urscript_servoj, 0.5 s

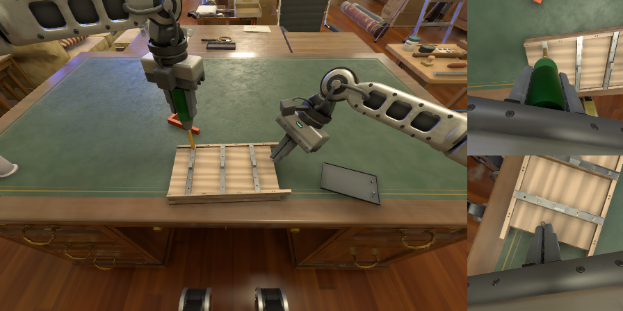R joints 64 43 -70 95 -83 79 -77, 434 -111 82, -16 47 -87, 85 52 12, 2. L joints 101 28 -98 84 -80 88 37, 500 119 181, 0 0 -100, -31 -95 0, 37. Torso joints 356. Base. Head 0 50. Camera 117 0 465, 64 0 -77, 0 -100 0
servoj([1.1139, 0.7470, -1.2204, 1.6573, -1.4422, 1.3744, -1.3386]) # right
rq_move(251) # right
servoj([1.7557, 0.4836, -1.7143, 1.4584, -1.4019, 1.5346, 0.6420]) # left
rq_move(168) # left
set_torso([0.356])
set_base([0.000, 0.000, 0.0000])
set_head([-0.0017, 0.8722])

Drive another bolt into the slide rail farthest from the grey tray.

servoj([1.0298, 0.5857, -1.1963, 1.6417, -1.4677, 1.1290, -0.9670]) # right
rq_move(255) # right
servoj([1.7540, 0.4942, -1.7118, 1.4647, -1.3989, 1.5340, 0.6378]) # left
rq_move(255) # left
set_base([0.000, 0.000, -0.0001])
set_head([-0.0006, 0.8723])
